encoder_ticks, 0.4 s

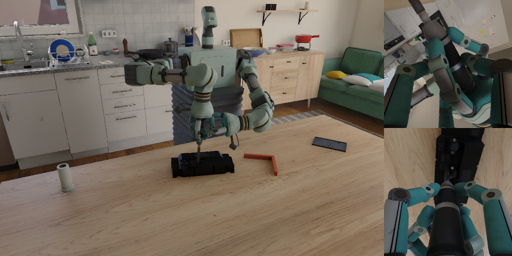R joints 101 47 -95 96 -123 116 50, 514 -285 158, -1 -6 -100, -77 63 -3, 23, tips 0 -21 145, 17 9 145, -17 8 145. L joints 59 -10 -48 53 -84 73 -6, 508 -276 192, -27 -96 -5, 96 -27 1, 20, tips 0 29 145, 7 -11 141, -6 -11 140. Torso joints 271. Base. Camera 1375 -708 625, -83 38 -41, 42 91 -1
3195,2579,964,3145,650,3367,2618,23,0,-21,145,17,9,145,-17,8,145,2725,1940,1502,2655,1096,2882,1982,20,0,29,145,7,-11,141,-6,-11,140,271,0,0,2048

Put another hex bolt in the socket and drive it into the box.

3196,2578,964,3143,651,3367,2617,9,-1,3,132,-5,-8,130,6,-9,129,2726,1936,1501,2650,1097,2882,1978,5,0,4,134,2,8,134,-3,8,135,271,0,0,2048
